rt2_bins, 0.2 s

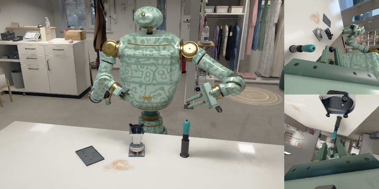R 424 -9 248, 25 84 -48, -89 0 -45, 30. L 451 258 287, -1 -88 -47, -52 -39 76, 18. Base. Camera 1553 244 735, -92 -18 -35, -19 98 0

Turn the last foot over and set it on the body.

0 131 134 128 136 145 120 184 124 91 127 107 147 136 218 128 128 128
